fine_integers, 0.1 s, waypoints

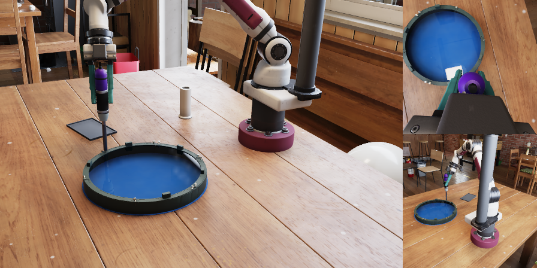R 487 -61 186, 13 40 -91, 95 -31 0, 30. Camera 787 1018 585, -44 -80 -41, -88 47 3
48700,-6113,18613,-22954,-16755,-5110,3026

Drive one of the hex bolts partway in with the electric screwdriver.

48721,-6106,18394,-23017,-16745,-5074,0
